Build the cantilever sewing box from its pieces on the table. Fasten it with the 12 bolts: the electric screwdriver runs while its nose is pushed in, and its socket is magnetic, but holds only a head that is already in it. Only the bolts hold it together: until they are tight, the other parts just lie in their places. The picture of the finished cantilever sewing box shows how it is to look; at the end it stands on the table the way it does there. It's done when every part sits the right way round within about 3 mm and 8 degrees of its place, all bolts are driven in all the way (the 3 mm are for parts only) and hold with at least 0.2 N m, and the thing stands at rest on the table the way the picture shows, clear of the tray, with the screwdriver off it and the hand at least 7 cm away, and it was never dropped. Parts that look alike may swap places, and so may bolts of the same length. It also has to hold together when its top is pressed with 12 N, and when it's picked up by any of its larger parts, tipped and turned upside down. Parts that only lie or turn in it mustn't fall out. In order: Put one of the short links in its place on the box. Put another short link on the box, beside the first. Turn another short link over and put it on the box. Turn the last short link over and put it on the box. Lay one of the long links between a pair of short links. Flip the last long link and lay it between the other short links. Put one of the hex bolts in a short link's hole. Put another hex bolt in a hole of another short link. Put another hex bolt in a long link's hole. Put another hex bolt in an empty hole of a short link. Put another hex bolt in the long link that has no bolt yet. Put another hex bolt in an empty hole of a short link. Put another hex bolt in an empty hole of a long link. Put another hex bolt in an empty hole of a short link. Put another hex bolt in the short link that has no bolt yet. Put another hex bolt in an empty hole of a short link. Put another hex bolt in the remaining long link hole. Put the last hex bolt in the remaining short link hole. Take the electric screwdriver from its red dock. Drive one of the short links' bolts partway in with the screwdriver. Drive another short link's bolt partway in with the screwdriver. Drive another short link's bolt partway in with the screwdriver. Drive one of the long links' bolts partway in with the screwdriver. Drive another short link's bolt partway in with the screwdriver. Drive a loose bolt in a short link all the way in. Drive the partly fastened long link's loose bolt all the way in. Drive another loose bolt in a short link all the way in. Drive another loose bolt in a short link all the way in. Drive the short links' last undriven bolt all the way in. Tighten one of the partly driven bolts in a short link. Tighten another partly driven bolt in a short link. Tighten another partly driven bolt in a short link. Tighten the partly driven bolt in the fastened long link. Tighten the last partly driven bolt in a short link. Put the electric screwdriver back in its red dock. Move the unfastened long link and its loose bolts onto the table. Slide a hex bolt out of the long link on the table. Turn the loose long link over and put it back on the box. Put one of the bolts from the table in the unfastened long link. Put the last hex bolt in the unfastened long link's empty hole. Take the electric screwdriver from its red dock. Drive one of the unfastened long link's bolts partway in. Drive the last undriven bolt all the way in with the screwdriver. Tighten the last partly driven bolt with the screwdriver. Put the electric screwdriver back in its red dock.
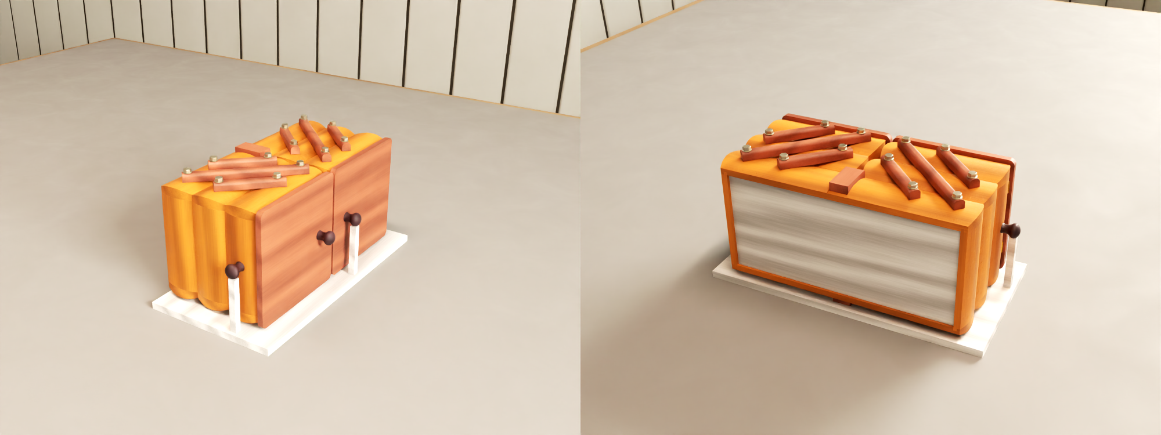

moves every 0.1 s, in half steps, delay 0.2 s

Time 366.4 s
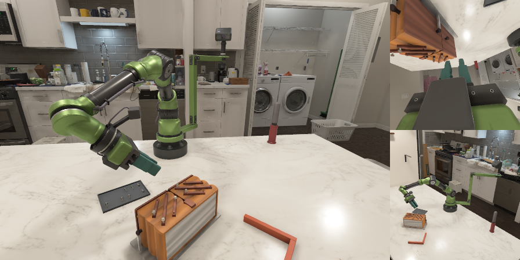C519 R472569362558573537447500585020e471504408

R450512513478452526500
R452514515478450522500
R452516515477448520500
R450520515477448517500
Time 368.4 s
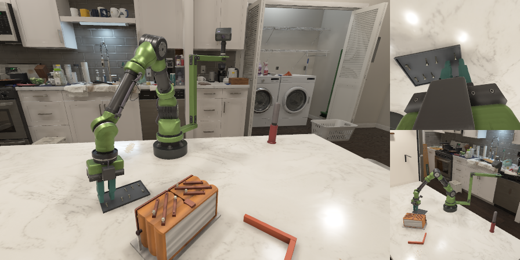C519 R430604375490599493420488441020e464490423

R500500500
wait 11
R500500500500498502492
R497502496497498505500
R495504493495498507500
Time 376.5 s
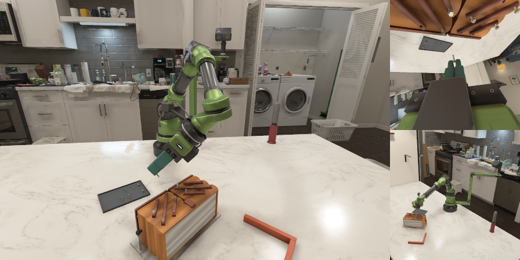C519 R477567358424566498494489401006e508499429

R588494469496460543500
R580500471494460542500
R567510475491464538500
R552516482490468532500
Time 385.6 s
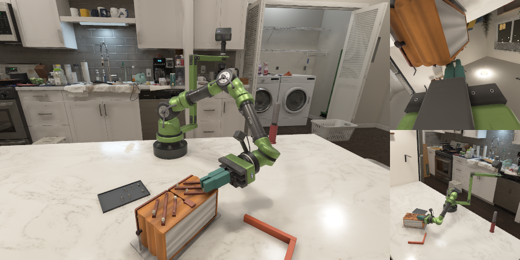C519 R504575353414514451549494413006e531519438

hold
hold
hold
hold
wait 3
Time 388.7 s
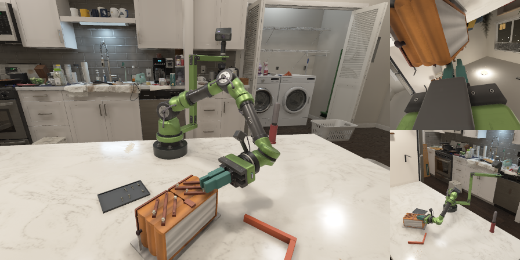C519 R504574353414514451549494413011e531518438

R498486500507522482500
R494488503509534474500
R491488506510542468509
R487490508510546464500
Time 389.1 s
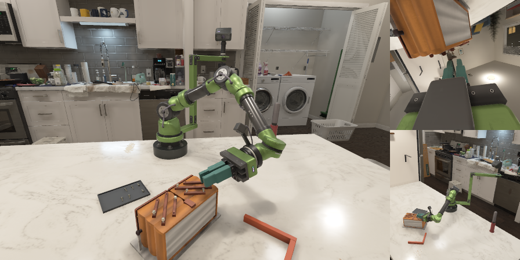C519 R503570353410528466534494406011e527515434

R486492511505546462500
R482494513501546463500
R480496514497548462500
R480496514493548463500
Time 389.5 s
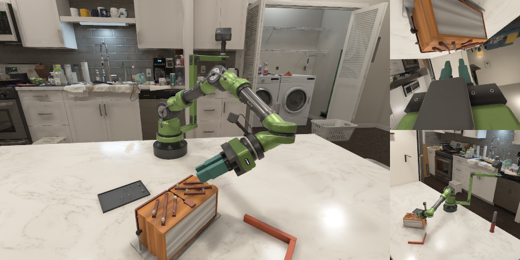C519 R501569355414551495502494400020e522515427

R480496514491548465500
R479498516488548468500
R477498517486548468500
R477500517482548469500
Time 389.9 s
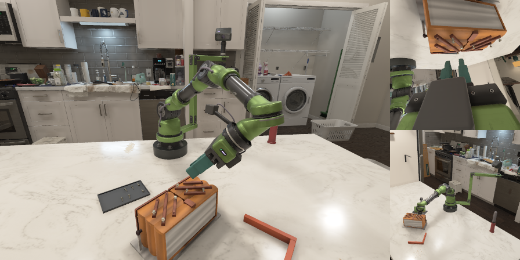C519 R496568359437575522460493409020e511510420

R477500517479548473500
R477502517477550476500
R477504517476550478500
R475504519474550482500
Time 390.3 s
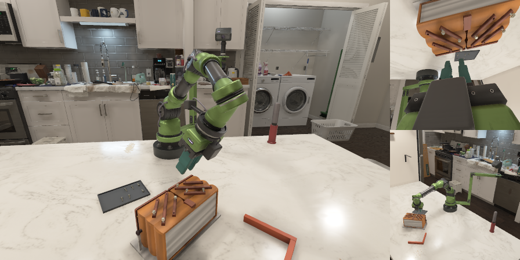C519 R491568362461588527432492427020e503502421

R475502521475552486500
R476504523475554488500
R473506521474554491500
R473508521475554495500
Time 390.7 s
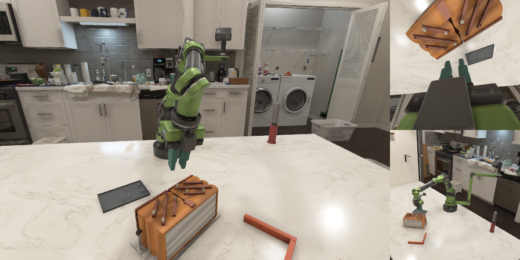C519 R485569367485597519406492466020e495491430

R473508521477554498500
R473508521478556502500e494480542
R471510522480556504500
R469512522483556505500
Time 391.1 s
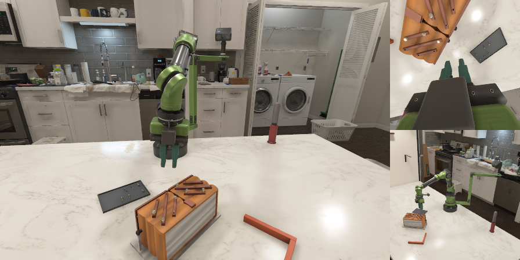C519 R479571372492600505401491509020e491484440

R468510522485558507500
R469512522489558506500
R469512522491558508500
R469514522493560507500
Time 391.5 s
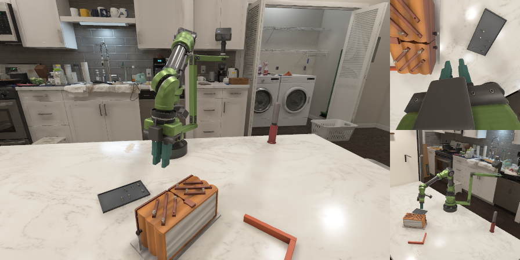C519 R473573376489599498412491546020e491482446

R471516522495560507500
R474518523497560505500
R474518523499560504500e532516488
R473518521500560502500
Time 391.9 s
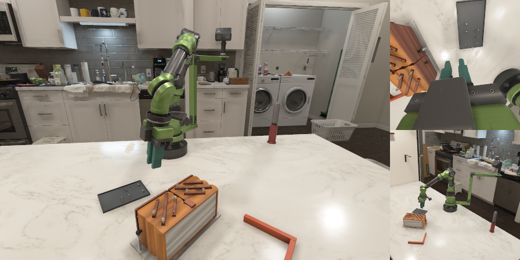C519 R467576381483599500441490580020e493483447

R473520519502560500500
R473522521502560498500
R473524521502560498500
R473526519501558496500
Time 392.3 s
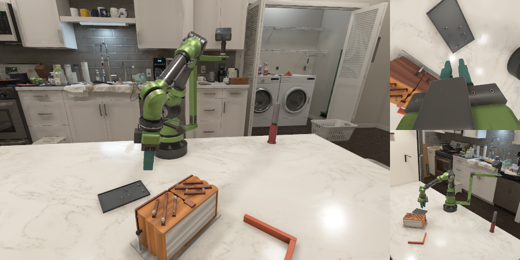C519 R461581385484598508483489598020e499486443

R475528517499558494500
R477530517499560492500
R479532516499560492500
R483538515497558492500
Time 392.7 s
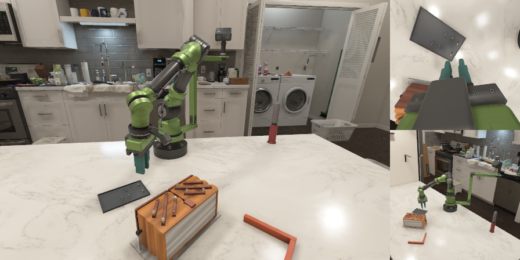C519 R455587389493599513528489595020e501490436

R484540513495556493500
R486542511495552493500
R489540506495546495500
R494534503497534496500
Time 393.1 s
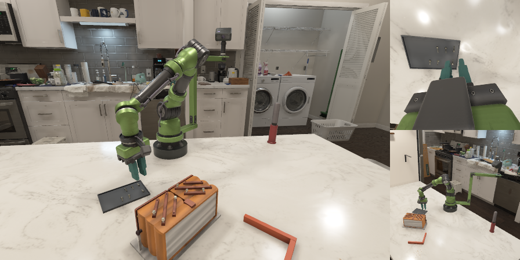C519 R451595392505599511565488575020e500495428

R498526502497520496500
R498520500498510498500
R500516500
hold
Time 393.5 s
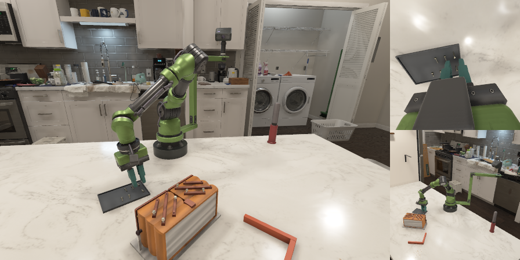C519 R450603393510599507580487558020e498499421

R500502500
hold
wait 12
R500500500502500500492
R503502504503500495500
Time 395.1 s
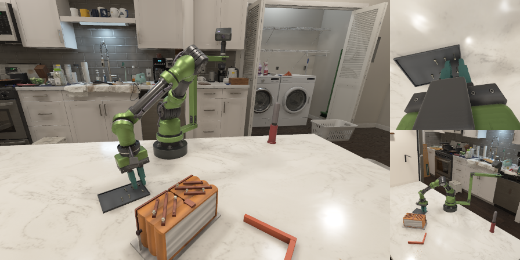C519 R450604393510599507580488558020e498500420

R507506505505500493500
R505508503
R500510502
R500508500
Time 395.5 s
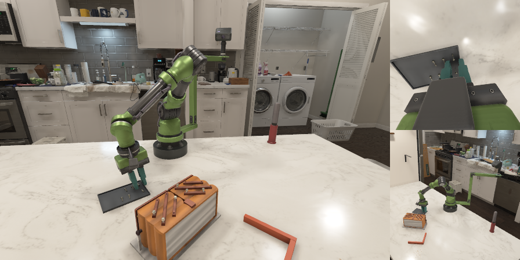C519 R451605394513599510580483558012e497501419

R500506500
hold
hold
R500500500500500500488
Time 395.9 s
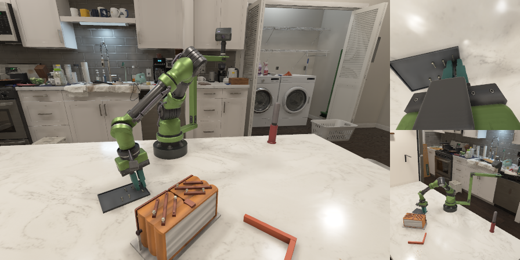C519 R451606394513599510580484558012e497501418

hold
hold
hold
hold
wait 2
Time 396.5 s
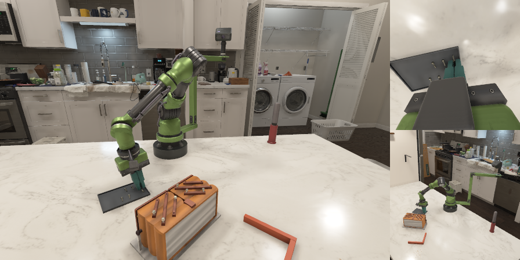C519 R451606394513599510580484558006e497501418

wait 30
R500494500
R500484500
R502468500497500496500
R506454497493500493500
R512436490484498489500
R518418478477498484500e478444569
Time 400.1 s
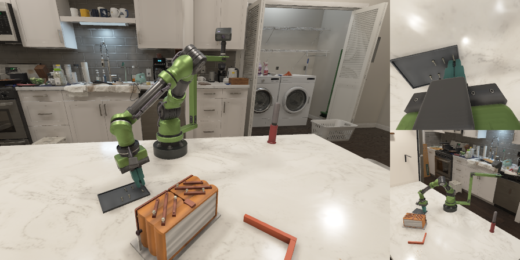C519 R451601394515599508580483558006e496497423

R529414468470496479500
R537418459465496474500
R543428447462496470500
R548438440459494467500
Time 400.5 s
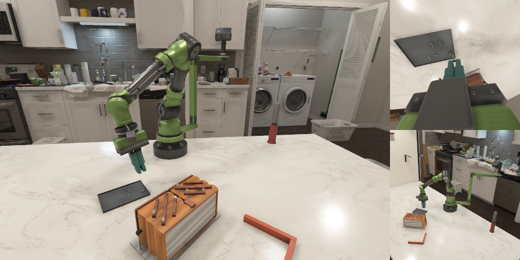C519 R455586389525596492577485562006e492487435

R553448437457494463500
R557454436457494463500
R557462434456494461500
R555470435458494459500
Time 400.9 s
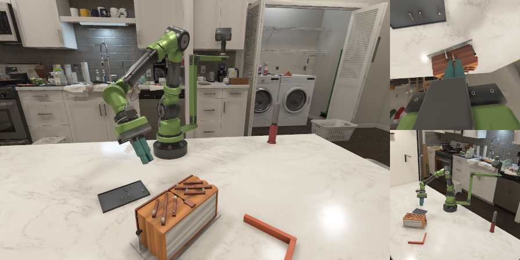C519 R467571375551578463570487570006e480481443

R552482440460494459500
R551494444460492459500
R540506452464494462500
R530516462471494467500
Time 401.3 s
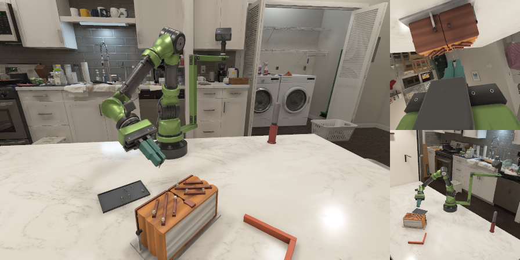C519 R479565362572545448562490578006e478487429

R518520476479496475500
R506520489487498484500
R502516498
R502512500500500498500
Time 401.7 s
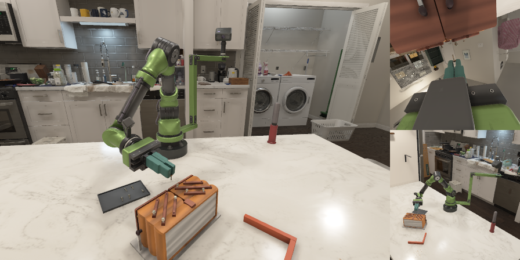C519 R485567355581519444558493581006e475495418

hold
hold
R500502502
hold
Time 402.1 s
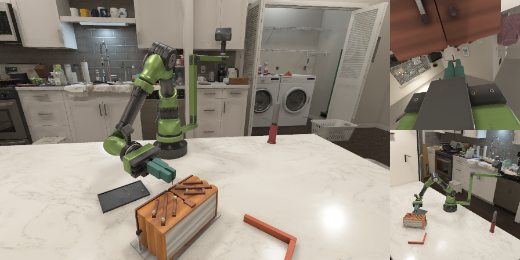C519 R485570354582515444557493582006e473497415

R500500500
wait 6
R497502494
R492506487
R487508484
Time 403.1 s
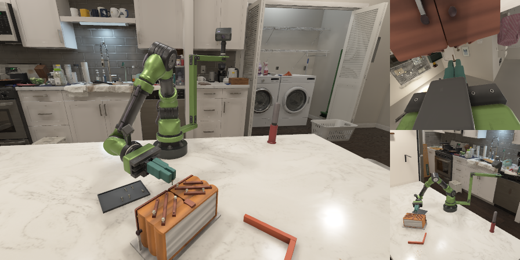C519 R485570354582515444557492582006e473497415

R487508482
R489508486
R492510491
R497508496
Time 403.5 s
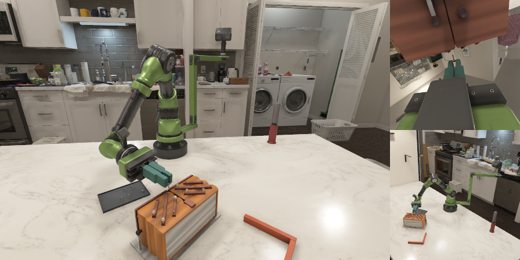C519 R483571351582515444557492582006e472500412

R500506498
hold
R498502498
R500502500
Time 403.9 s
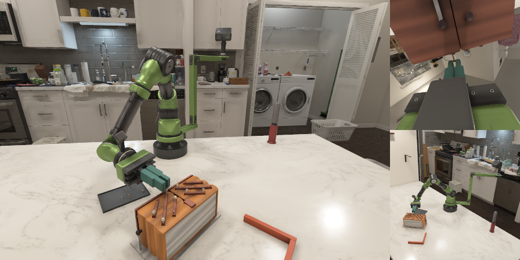C519 R482573350582515444557492582006e471502410

R504502499
R504500501
R501500504
hold
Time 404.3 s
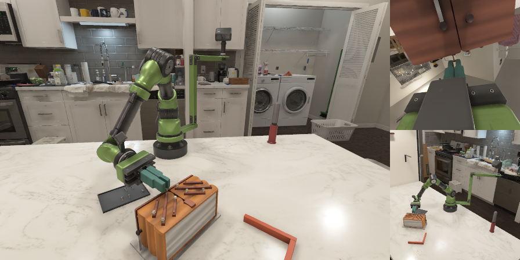C519 R482573350582515444557492582006e472502410

R496500503
R498500498
R499500496
hold
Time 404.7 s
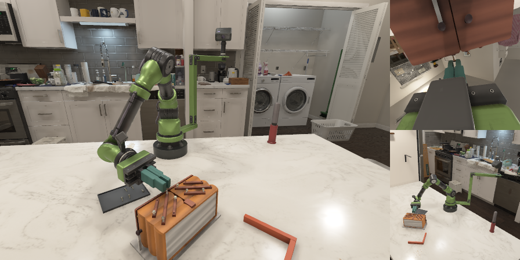C519 R482573350582515444557493582006e471502410

R504502499
hold
R503502504
R498502502
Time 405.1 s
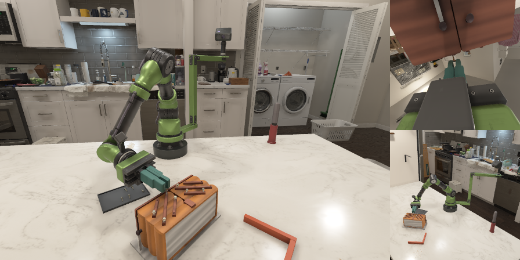C519 R482573350582515444557492582006e471502410

hold
R498500498
hold
hold
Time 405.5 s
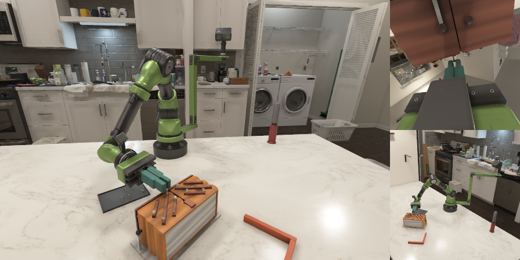C519 R482574350582515444557492582006e471502410

hold
hold
hold
hold
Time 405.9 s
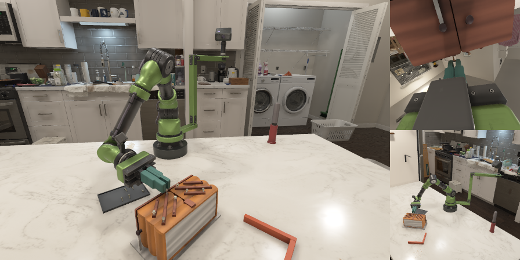C519 R482574350582515444557492582006e471502410

hold
hold
R500502500
R500504500
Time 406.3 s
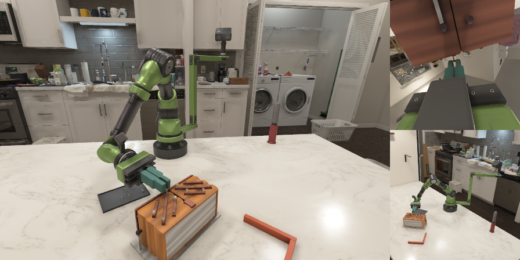C519 R482574350582515444557492582006e471502410

R502506500
hold
R500504500
R500504500
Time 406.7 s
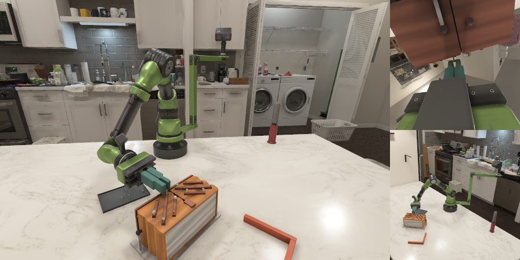C519 R482575350582515444557492582006e471503409

R500502498
hold
R502502500
R504500499
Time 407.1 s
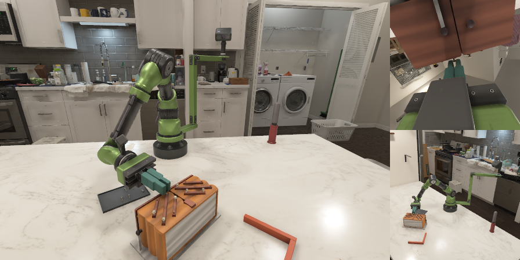C519 R482575350582515444557492582006e471503409

R502500502
hold
R500500502
R498500500
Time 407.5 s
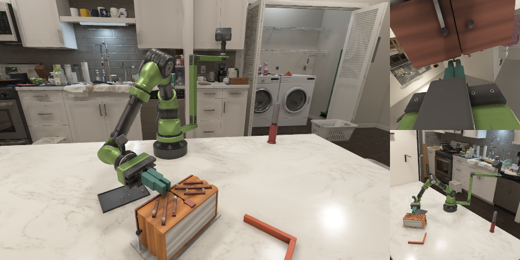C519 R482575350581515444558493581006e471503409

R498502498
hold
R500502498
R500502500e510502498
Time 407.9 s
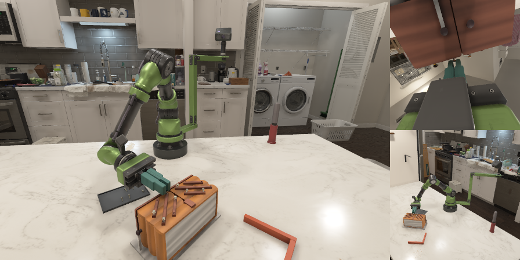C519 R482575350582515444557492582006e471503409

hold
hold
hold
hold
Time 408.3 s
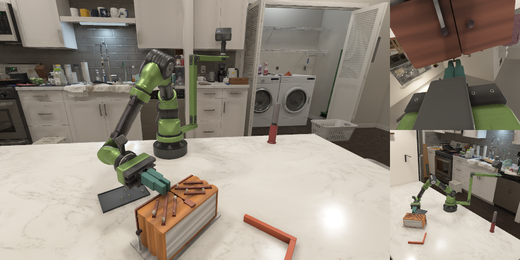C519 R482575350582515444557492582006e472503409

hold
hold
hold
hold
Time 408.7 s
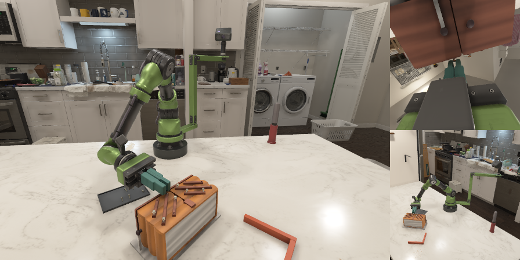C519 R482575350582515444557492582006e472503409

hold
hold
hold
hold
